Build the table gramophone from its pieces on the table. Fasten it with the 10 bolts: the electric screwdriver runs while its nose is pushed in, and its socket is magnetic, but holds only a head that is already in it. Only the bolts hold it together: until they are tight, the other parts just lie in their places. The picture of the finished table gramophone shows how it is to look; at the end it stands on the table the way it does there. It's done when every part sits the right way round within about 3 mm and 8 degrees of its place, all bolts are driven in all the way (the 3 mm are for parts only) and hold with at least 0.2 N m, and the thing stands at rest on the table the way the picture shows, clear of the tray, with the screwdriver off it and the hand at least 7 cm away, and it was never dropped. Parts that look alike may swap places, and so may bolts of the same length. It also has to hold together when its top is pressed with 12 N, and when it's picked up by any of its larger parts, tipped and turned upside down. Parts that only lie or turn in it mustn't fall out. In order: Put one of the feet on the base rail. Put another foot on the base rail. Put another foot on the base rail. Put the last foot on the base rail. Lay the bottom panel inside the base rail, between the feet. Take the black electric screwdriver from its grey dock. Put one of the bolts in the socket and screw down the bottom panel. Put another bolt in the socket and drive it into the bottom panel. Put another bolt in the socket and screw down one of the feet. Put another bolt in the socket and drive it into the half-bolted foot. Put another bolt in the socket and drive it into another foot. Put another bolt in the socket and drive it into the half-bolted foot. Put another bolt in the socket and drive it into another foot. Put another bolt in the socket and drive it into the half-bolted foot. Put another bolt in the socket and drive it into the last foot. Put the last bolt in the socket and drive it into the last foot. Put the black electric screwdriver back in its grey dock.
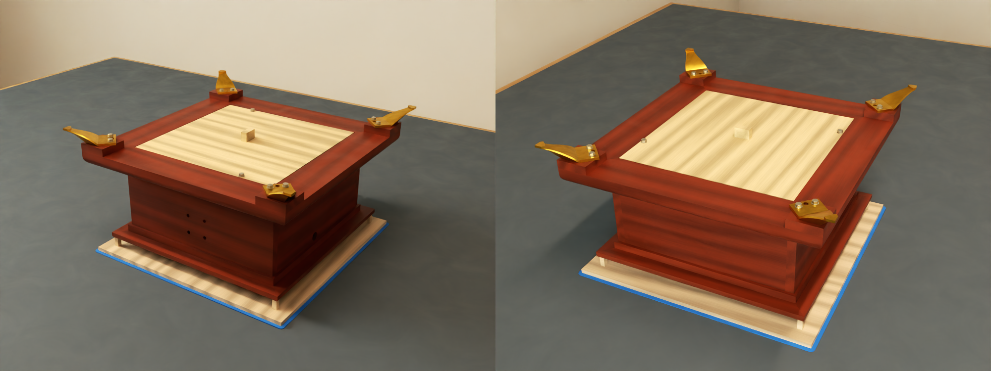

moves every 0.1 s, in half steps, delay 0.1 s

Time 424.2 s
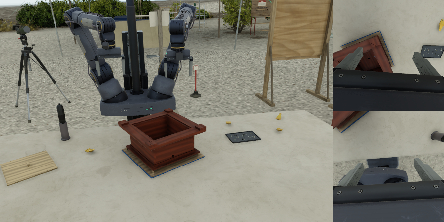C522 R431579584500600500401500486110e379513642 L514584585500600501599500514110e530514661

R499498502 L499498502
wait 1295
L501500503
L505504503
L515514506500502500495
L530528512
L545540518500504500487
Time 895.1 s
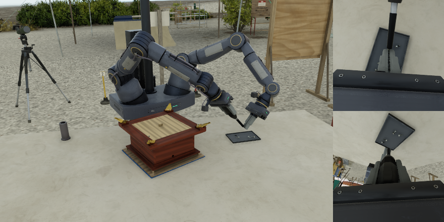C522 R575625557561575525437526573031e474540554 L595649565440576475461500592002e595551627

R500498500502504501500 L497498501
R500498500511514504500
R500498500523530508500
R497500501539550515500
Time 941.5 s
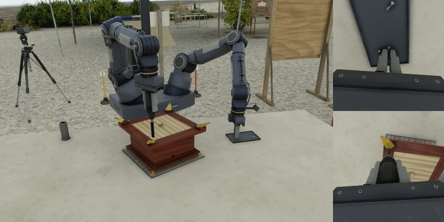C522 R484590490501600500428501569031e445524558 L584660562498600500497500400005e591549621

L503504502
hold
R499498502 L501500503500500500497
R501500503
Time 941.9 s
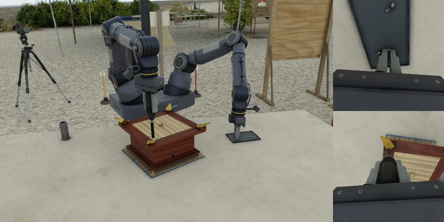C522 R484591490501600500428501569031e445524557 L584661562498600500497500400005e591550621

R501500503
R501500503
hold
R499498502
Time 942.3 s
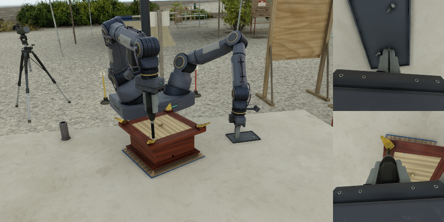C522 R484592490501600500428500569031e445524557 L584661562498600500497500400001e591550621

R498498499
R500498500
R501498503
R499498506
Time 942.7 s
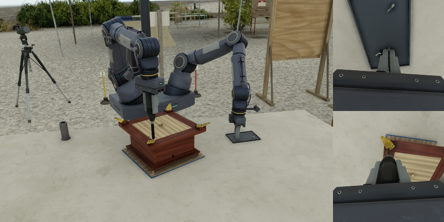C522 R484592489501600500428500569031e445524557 L584661562498600500497500400002e591550621

hold
R495498504
R496496500
R497498501
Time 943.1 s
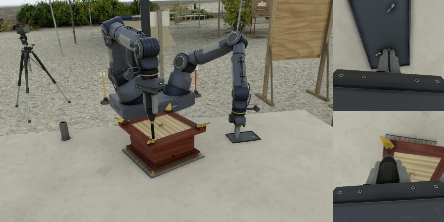C522 R484592490501600500428501569031e445524557 L584661562498600500497500400002e591550621

R499500502499500502500
R501500503
hold
R499498502
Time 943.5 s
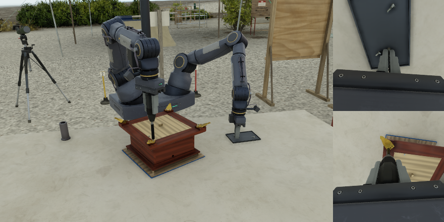C522 R484592490500600500428500569031e445524557 L584661562498600500497500400002e591550621

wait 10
R499498502 L499496502
R499502502 L500492500499494502500
R499506502 L500484500498484503500
R499508502 L502480501499470506500
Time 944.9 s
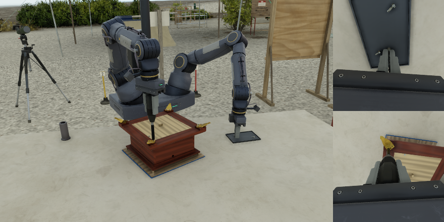C522 R484593490500600500428500569031e445524557 L585659562497600499503500400002e591549622

R497508501498500499500 L503482502500452509500e507498516
R497512501 L507486504500436512500
L507490504501428514500
L506490501502422517500
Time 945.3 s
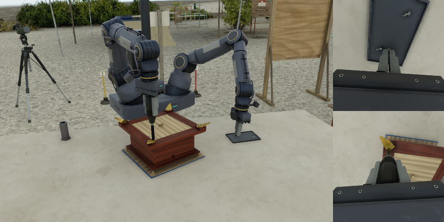C522 R484594490501600500428501569031e445524557 L586656562490599497544502410002e592548625

L506492501505420519500
R499508502 L507492504508422518500
L507490504508420518500
L505490503510422519500
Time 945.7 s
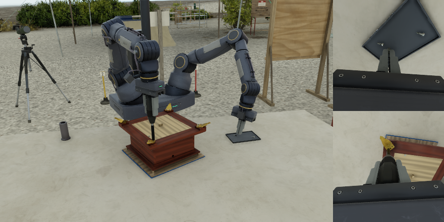C522 R484594490501600500428501569031e445524557 L588654563479597492586515451002e593547627

L505492503513424521500
R497508501 L507494504515424522500
L507494504517424523500
R497508501 L505492503518424524500
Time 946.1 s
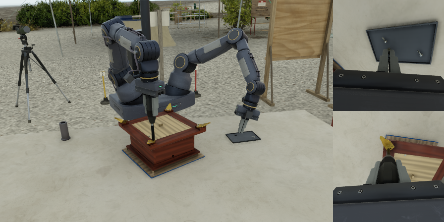C522 R484595490501600500428501569031e445524557 L590653563469594488594532506002e594547629

L508492502520426525500
L507494504523426524500
L505494503525428525500
L503492502526428526500
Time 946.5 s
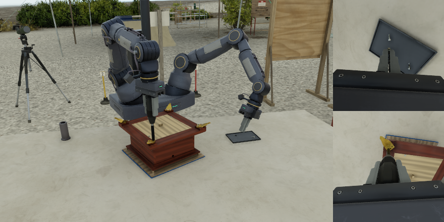C522 R484595490501600500428501569031e445524557 L591652564459590484568542560002e594547629

L505492503528430527500
L505492503530432528500e507512499
R497508501 L505492503532432529500
L507494504533432530500
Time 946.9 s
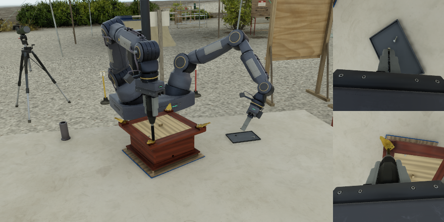C522 R484595490501600500428501569031e445524557 L593651564450584480520534592002e595549629

R499508502 L508494502535434531500
R499508502 L507494504534438529500
L505492503531448527500
L502492504523462520500
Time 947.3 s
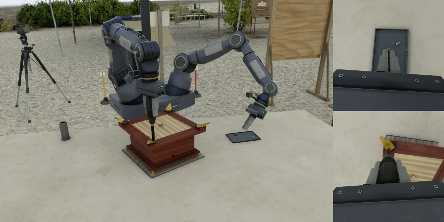C522 R484595490501600499428501569031e445524557 L595650565442578476472509596002e596551628

L502496501515478511500
R497508501 L498498499509490505500
L497498501503496502500
hold
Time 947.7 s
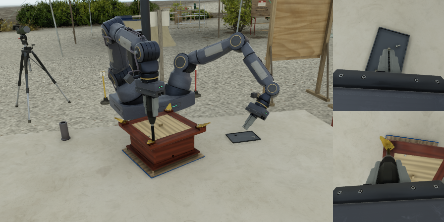C522 R484595490501600500428501569031e445524557 L595649565440576476461499592002e595552627

R499508502
hold
R498510499
hold
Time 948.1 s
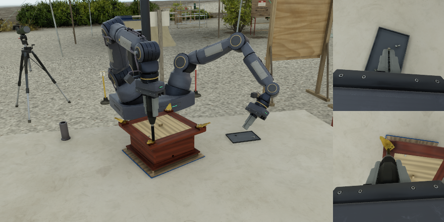C522 R484595490501600500428501569031e445524557 L595649565440576475461500592002e596551627

R497508501
hold
hold
hold
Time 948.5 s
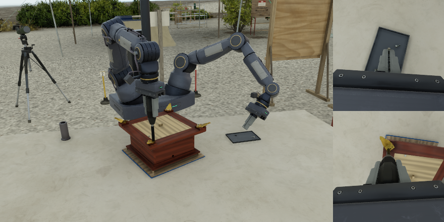C522 R484595490501600500428501569031e445524557 L595649565440576475461500592002e596551627

hold
hold
hold
R498508499
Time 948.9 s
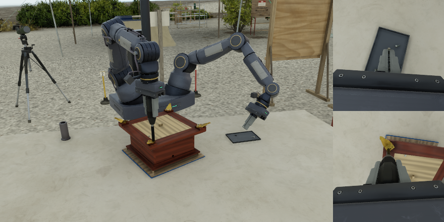C522 R484595490501600500428501569031e445524557 L595649565440576475461500592002e596551627

hold
R497508501
hold
hold
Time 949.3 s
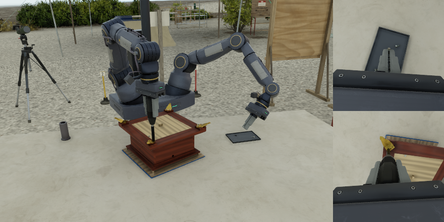C522 R484596490501600500428501569031e445524557 L595649565440576475461500592002e596551627

hold
hold
hold
hold
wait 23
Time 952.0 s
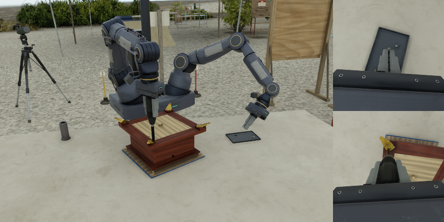C522 R484596490501600500428501569031e445524557 L595649565440576475461500592002e596551627

hold
hold
hold
hold
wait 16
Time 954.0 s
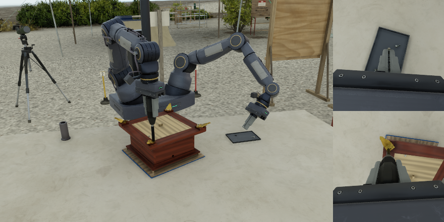C522 R484596490501600500428501569031e445524557 L595649565440576475461500592002e596551627

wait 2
R498504499
R498500499
R500492500
R501480503
R508466509499500497500
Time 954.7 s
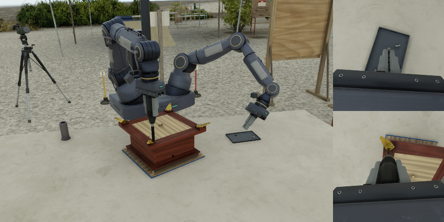C522 R484594490500600500428500569031e445524557 L595649565440576475461500592002e595551627

R521452519500500496500
R537460532502500492500 L499498502
R551468540504500489500
R558474547505500487500
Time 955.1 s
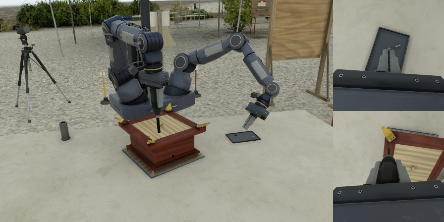C522 R492586496506600501428503569031e446521560 L595649565440576475461500592002e595551627

R564480553506500485500
R567482556506500485500
R568482555506500485500
R569482553506500485500
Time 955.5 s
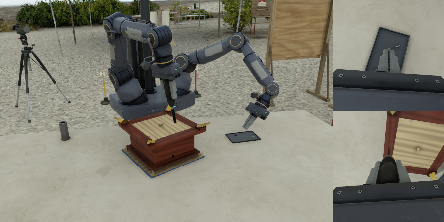C522 R506583507516599506429508570031e447519563 L595649565440576475461500592002e595551627

R569482553506500485500
R567486552506500485500e506500501
R568488555507500483500
R563500552506500485500
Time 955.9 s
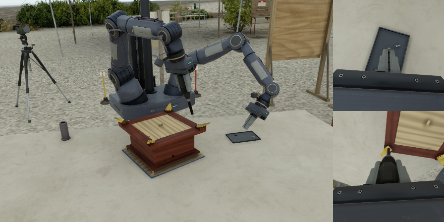C522 R521580518527596510430512570031e448518565 L595649565440576475461500592002e595551627

R560512552506500485500
R561528551506500485500
R561540551506500485500
R558548547506500485500
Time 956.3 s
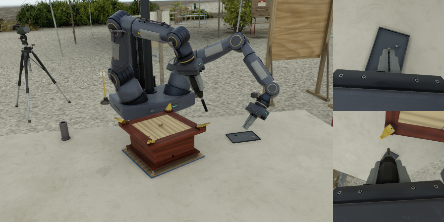C522 R535586528537592514431516571031e451518565 L595649565440576475461500592002e595551627

R558552547507500483500
R558550544506500485500
R558550547506500485500
R559552550506500485500
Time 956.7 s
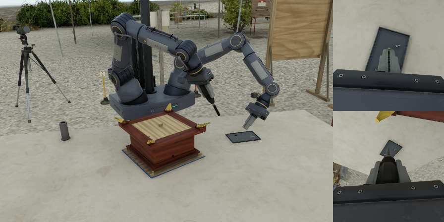C522 R548598538547586519433520572031e456522562 L595649565440576475461500592002e595551627

R556554548506500485500
R559556550506500485500
R562554549504500484500
R558552544506498485500
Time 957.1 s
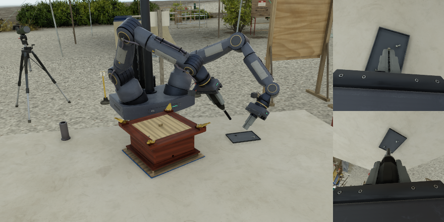C522 R561610548556580522436524573031e463527559 L595649565440576475461500592002e595551627

R549550539505498487500
R537540528503500490500
R527528522
R515514511
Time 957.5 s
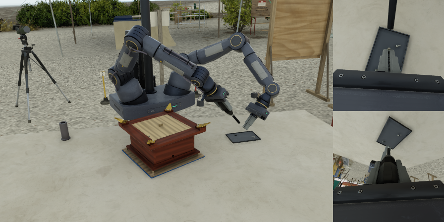C522 R571619555560576525437526573031e470534556 L595649565440576475461500592002e595551627

R505506503499500497500
R499500502
hold
R497496501
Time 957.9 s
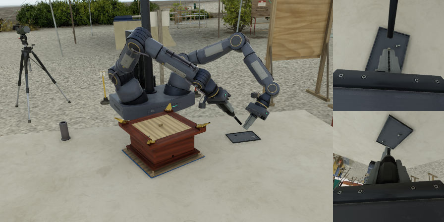C522 R572620555561575525437527573031e471535555 L595649565440576475461500592002e595551627

hold
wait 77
R501500503
R504504505
R508508507
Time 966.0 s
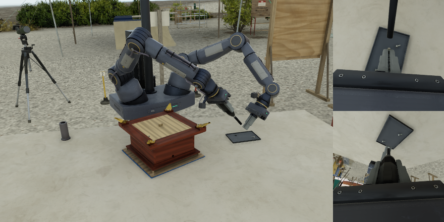C522 R572621556561575525437527573031e471536555 L595649565440576475461500592002e595551627

R509512508
R508512507
R504508505
R502502501 L497496501
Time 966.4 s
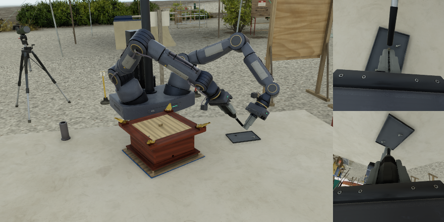C522 R574624557561575525437527573031e474538555 L595649565440576475461500592002e595551627

R501500503
hold
R498500503
hold
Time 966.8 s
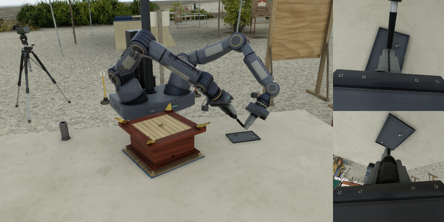C522 R575624557561575525437527573031e475538555 L595649565440576475461500592002e595551627

R499500502
hold
R499498502503502499500
R500496500510512503500
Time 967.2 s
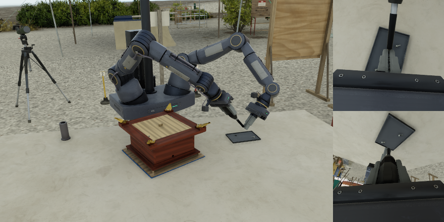C522 R575625557561575525437527573031e475539555 L595649565440576475461500592002e595551627

R500498500521526507500
R497498501538546515500e509498508
R495500502553566521500
R495498504558574524500
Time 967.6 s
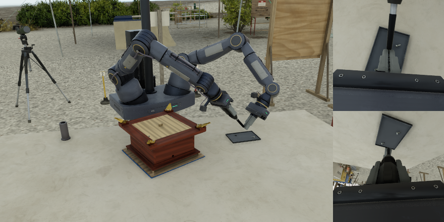C522 R575625557561575525457505590031e476537558 L595649565440576475461500592002e595551627

R497498505558572524500
R497496505555568524500
R500496504550562521500
R500496504535544515500
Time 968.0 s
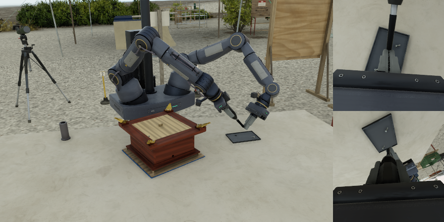C522 R576625558561575524511462592031e480534563 L595649565440576476462499592002e595551627

R499496502517518507500
R498496499490484494500
R497498501465454485500
R497498501448436478500
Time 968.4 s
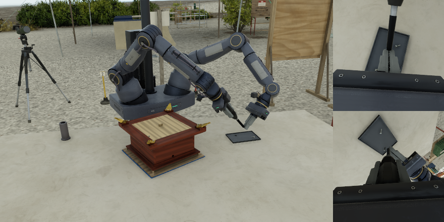C522 R576625558561576524515459590031e480534563 L595649565440576475461500592001e595551627

R499498502443426475500e482520467
R499498502443424475500
R499498502443426475500 L497498501
R499498502451436477500
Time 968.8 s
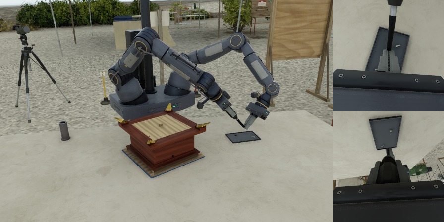C522 R576625558561576524461501592031e477537558 L595649565440576475461500592001e595551627

R499496502461450483500
R499496502478472490500
R499496502
hold
